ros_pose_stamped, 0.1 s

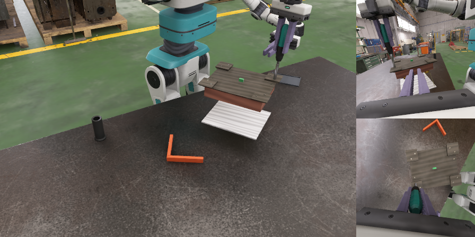R 568 -73 323, 0 -7 -100, -100 6 0, 27. L 448 70 220, -1 -99 -14, -100 1 0, 13. Base. Camera 1045 -1125 802, -56 58 -59, 72 69 0
right_pose: {position: {x: 0.5683, y: -0.0729, z: 0.3226}, orientation: {x: 0.686, y: -0.727, z: 0.024, w: 0.025}}
right_gripper: {position: 0.0268}
left_pose: {position: {x: 0.4483, y: 0.0699, z: 0.2198}, orientation: {x: 0.532, y: -0.534, z: 0.463, w: 0.466}}
left_gripper: {position: 0.0126}
base: {forward: 0.0000, left: 0.0000, turn_left: 0.000}

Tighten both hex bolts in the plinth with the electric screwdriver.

right_pose: {position: {x: 0.5680, y: -0.0726, z: 0.3224}, orientation: {x: 0.686, y: -0.727, z: 0.021, w: 0.025}}
right_gripper: {position: 0.0000}
left_pose: {position: {x: 0.4483, y: 0.0699, z: 0.2198}, orientation: {x: 0.532, y: -0.534, z: 0.462, w: 0.467}}
base: {forward: 0.0000, left: -0.0001, turn_left: 0.000}
